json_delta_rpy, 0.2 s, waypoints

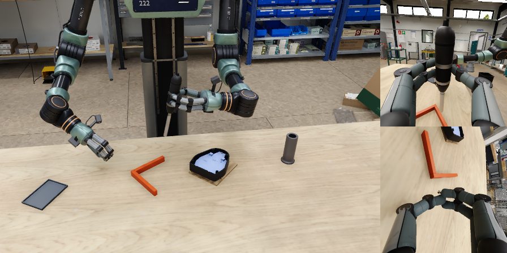R 472 -219 76, 41 70 -59, 64 24 73, 0, tips 0 -5 129, 12 4 130, -12 3 130. L 444 -7 267, 3 -98 18, -100 -3 1, 24, tips 0 21 145, 12 -21 145, -12 -20 146. Base. Camera 1354 -86 720, -84 12 -52, 14 99 0

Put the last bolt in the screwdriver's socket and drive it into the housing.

{"right": {"position": {"x": -4.7, "y": 20.7, "z": 5.7}, "rotation": {"roll": 9.5, "pitch": 7.5, "yaw": -8.9}, "thumb": {"thumb_x": 0.0, "thumb_y": 4.0, "thumb_z": -2.1}, "index": {"index_x": 0.0, "index_y": -4.0, "index_z": -2.1}, "middle": {"middle_x": 0.0, "middle_y": -2.3, "middle_z": -1.7}}, "left": {"position": {"x": 0.9, "y": -1.6, "z": 2.4}, "rotation": {"roll": -1.5, "pitch": 0.3, "yaw": 0.0}, "grip": 0.07, "thumb": {"thumb_x": 0.0, "thumb_y": -28.2, "thumb_z": -13.4}, "index": {"index_x": 0.0, "index_y": 20.6, "index_z": -7.7}, "middle": {"middle_x": 0.0, "middle_y": 23.8, "middle_z": -9.9}}, "base": {"forward": 0.0, "left": 0.1, "turn_left": 0.0}}
